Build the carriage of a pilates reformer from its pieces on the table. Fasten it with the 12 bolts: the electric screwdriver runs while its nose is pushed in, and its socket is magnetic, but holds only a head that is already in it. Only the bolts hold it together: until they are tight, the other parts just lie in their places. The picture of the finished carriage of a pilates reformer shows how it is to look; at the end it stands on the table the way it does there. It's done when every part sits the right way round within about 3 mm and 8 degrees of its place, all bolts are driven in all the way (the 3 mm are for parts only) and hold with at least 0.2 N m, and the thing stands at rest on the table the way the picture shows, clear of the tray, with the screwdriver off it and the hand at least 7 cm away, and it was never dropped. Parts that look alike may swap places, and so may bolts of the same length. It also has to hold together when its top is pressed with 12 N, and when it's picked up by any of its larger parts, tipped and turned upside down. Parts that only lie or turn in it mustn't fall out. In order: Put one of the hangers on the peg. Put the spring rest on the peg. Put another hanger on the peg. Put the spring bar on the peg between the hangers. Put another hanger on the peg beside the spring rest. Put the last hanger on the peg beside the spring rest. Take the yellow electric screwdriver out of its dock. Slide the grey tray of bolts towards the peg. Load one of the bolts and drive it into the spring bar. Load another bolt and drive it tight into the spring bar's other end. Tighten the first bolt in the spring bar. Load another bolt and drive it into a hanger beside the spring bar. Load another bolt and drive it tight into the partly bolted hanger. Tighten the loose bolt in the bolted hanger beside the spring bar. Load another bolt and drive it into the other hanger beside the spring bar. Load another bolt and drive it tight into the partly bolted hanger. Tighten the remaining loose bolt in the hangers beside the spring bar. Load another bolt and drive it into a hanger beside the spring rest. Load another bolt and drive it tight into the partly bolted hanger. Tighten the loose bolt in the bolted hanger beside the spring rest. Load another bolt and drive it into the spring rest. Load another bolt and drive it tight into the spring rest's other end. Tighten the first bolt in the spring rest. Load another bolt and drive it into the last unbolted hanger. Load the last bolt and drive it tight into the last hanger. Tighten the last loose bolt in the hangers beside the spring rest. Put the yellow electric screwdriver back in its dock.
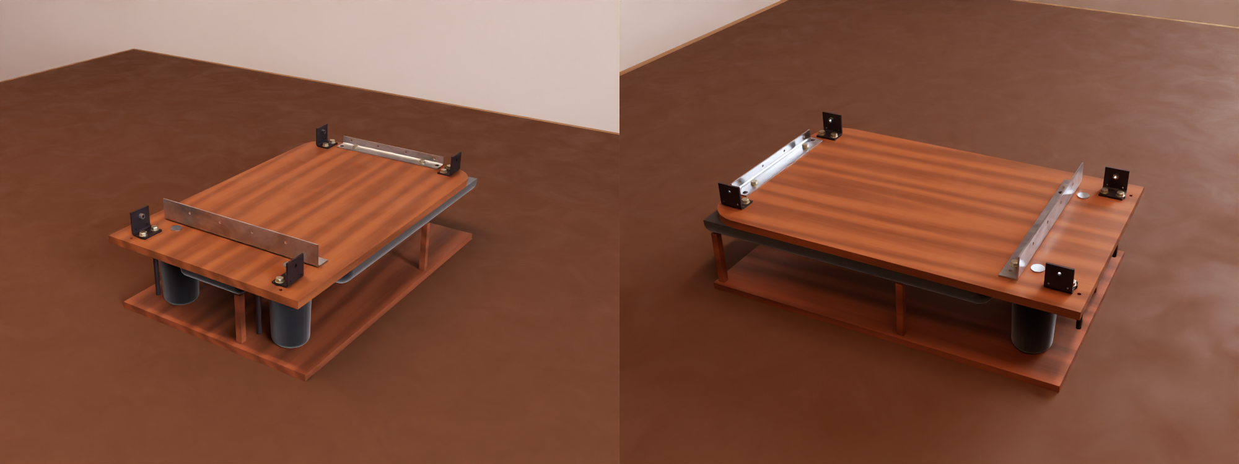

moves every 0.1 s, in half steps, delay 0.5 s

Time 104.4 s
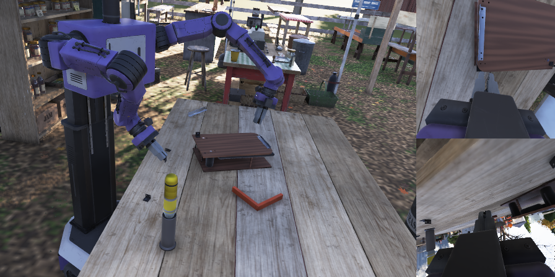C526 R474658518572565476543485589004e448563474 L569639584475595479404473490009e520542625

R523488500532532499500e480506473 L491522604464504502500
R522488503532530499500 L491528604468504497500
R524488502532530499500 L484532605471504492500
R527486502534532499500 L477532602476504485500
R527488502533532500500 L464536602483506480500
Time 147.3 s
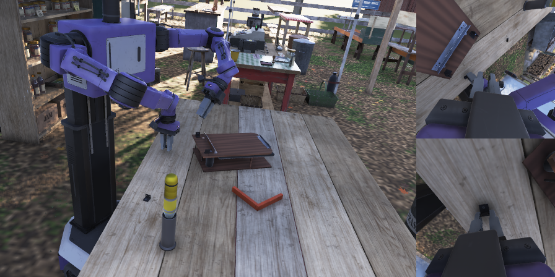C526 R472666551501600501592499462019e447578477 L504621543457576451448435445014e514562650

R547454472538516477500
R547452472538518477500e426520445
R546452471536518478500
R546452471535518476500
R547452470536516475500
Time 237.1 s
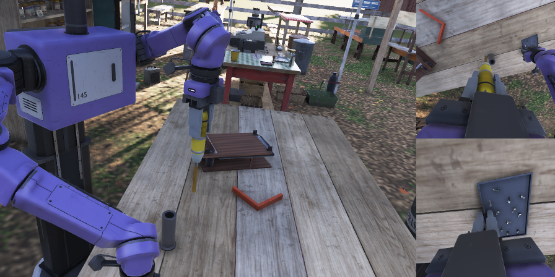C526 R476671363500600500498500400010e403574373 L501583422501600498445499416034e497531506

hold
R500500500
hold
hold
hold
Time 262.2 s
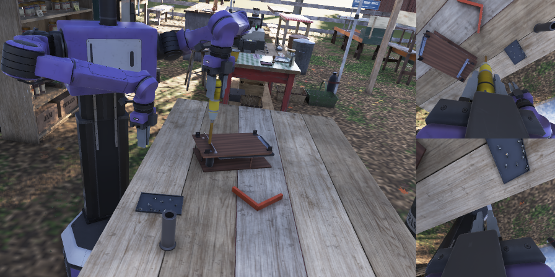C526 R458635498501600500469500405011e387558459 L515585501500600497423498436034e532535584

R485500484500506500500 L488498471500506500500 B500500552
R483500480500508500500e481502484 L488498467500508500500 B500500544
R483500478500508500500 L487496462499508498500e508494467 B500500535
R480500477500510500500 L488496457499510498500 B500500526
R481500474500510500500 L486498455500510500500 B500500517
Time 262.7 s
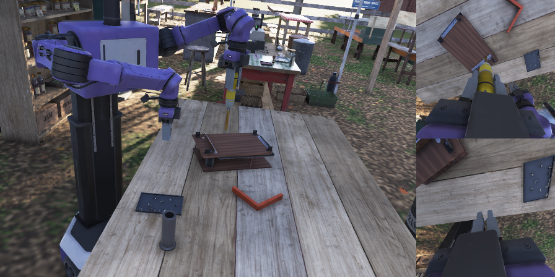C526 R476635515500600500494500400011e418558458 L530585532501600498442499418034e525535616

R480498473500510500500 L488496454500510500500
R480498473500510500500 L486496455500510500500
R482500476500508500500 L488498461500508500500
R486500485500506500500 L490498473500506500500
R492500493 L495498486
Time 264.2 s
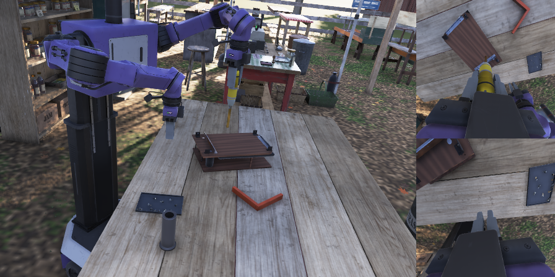C526 R477635517500600500497500400011e427556454 L531585535501600498445499417034e518532619

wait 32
R499500498
R499504488501502502500
R498512474501504504500
R498524451500510507500
R497534432502512509503
R496542415502516513500e462528476
R495546404504518515496 Le500500500
R498550397502518516500e464532479
R498550394501518514500
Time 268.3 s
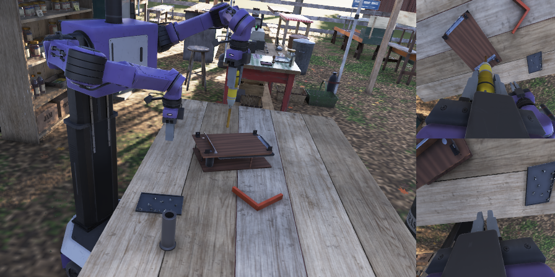C526 R477636514499600500496500400011e426557453 L531585535501600498445499417034e518532619

R496552395501518514500
R496548395502520513500e478526491
R498544397504520515500
R497546402502518513500
R496550421501514512500
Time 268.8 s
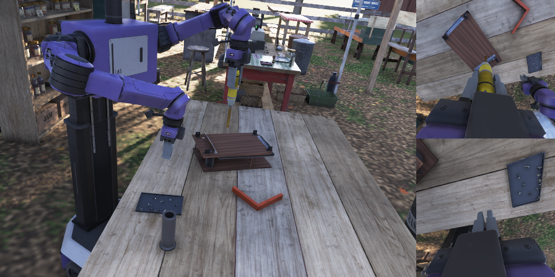C526 R477646494489599503483501401009e419561448 L531584535501600498445499417034e518532619

R496550445500510507500e505532504
R498544471
R498534491
R499518498
R498508501
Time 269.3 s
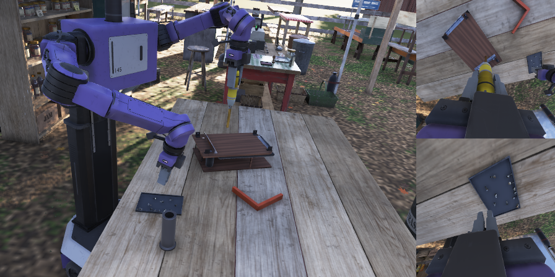C526 R476657471478597508469501405009e415567446 L531585535501600498445499417034e519531619

hold
hold
hold
hold
hold
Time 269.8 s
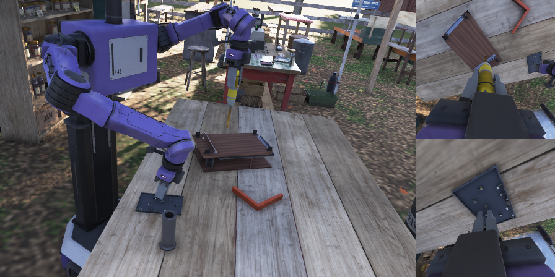C526 R475665466476597509466500406009e416572447 L531585535501600498445499417034e518532619

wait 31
R498500501
R491502502498498494500
R485506504496494488500
R476508508494490479500
R470510510492488473500
R466510511491488472500
R468512511492490473500
R477514510494492479500e452510489
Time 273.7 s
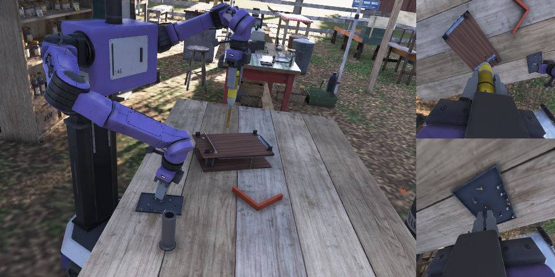C526 R475665466478597508466500406009e415572447 L532585535501600498445499417034e518532619

R486514505
R494510502498498494500
hold
hold
hold
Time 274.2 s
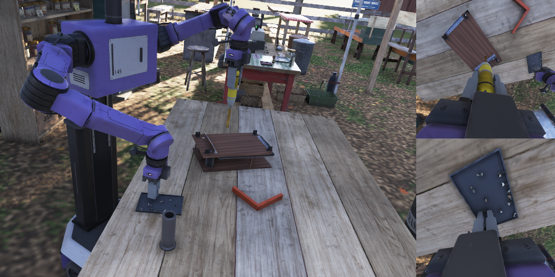C526 R469668468496600501474500403009e403571443 L531585535501600498445499417034e518532619

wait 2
R500502500
R498506501
R498508501
R498508501
R500508500
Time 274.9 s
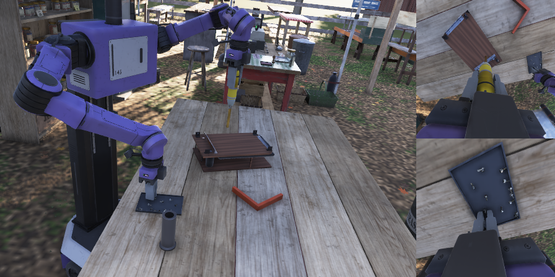C526 R468670469500600500476500403009e399573442 L531585535501600498445499417034e518533619

R500500500
hold
hold
hold
hold
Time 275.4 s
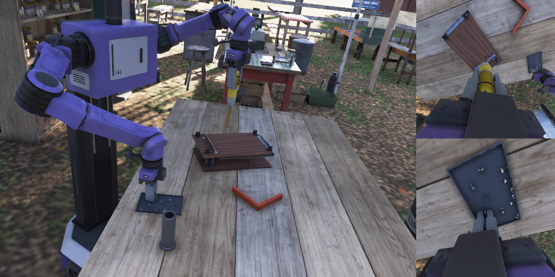C526 R467671469500600500476500403009e400573442 L531585535501600498445499417034e518533619

hold
hold
R498500501500500500497
hold
R498500501500500500497
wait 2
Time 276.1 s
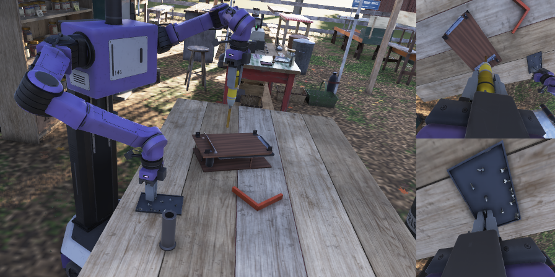C526 R468671469500600500476500403009e400573442 L531585535501600498445499417034e518533619

R500500500500500500505
hold
hold
hold
hold
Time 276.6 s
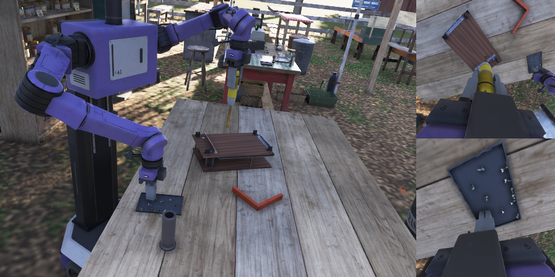C526 R467671469500600500476500403001e400573442 L531585535501600498445499417034e518533619

hold
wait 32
R498498501500500500490
R498490501
R500478503
R510460510500498497500
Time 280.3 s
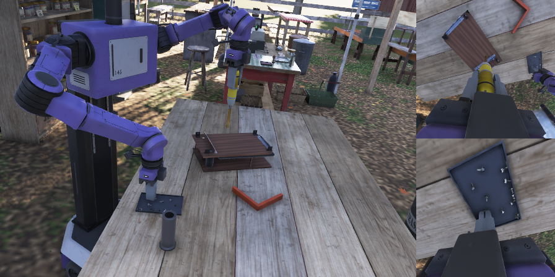C526 R467671469500600500476500403002e400573442 L531585535501600498445499417034e518533619

R521448522501494492500
R543442548502488486500e511484502
R560444570503484480500
R574446585504480475500
R576448588504478472500e543496510
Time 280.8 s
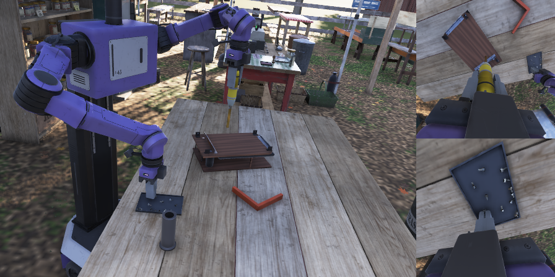C526 R468668469500600500476500403001e400572442 L531585535501600498445499417034e518533619

R577448590504478472500
R578450587504478472500
R578454587504478472500e550502517
R578458587504478472500 Le500500500
R578464591504478469500e552514523
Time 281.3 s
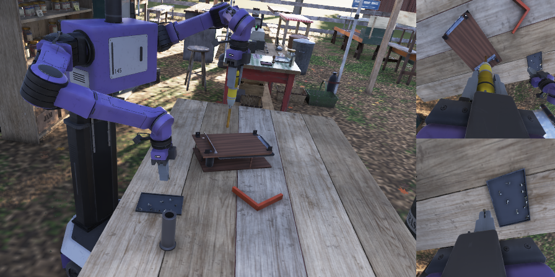C526 R479656482513599502487504401001e403569443 L531585535501600498445499417034e519532619

R581466594504478469500 L501494502e502492503
R579476598504478469500e558526534 L507496510498500504500
R583474600504478469500 L520488520494500509500
R581488602504478469500e558536544 L539492538490500520500
R586490601504476469500 L557490552486500528500
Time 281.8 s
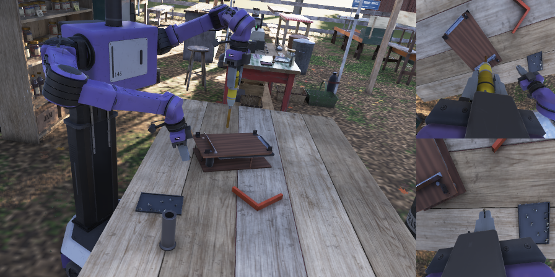C526 R497646501533594509505508400001e415568446 L531585535501600498445499417034e518534619

R584498599504476469500e555540554 L568498561484500532500
R583500598504478469500 L568508561484500532500
R579502596504478469500 L566524558484500529500
R574504592504478469500e542544563 L564536555486500528500
R556518575504482475500 L560552553488500527500e512548516
